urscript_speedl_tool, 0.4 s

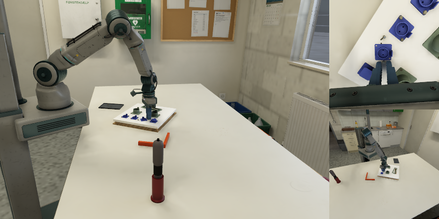R -82 522 1302, 0 100 0, -36 0 93, 10. Base. Camera 569, 1 34 94, 100 -2 0

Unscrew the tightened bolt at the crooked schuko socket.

speedl(in_tool([0.001, -0.007, 0.001, -0.01, 0.00, 1.07]), a=5)
rq_move(232)
set_base([0.000, 0.000, 0.000])
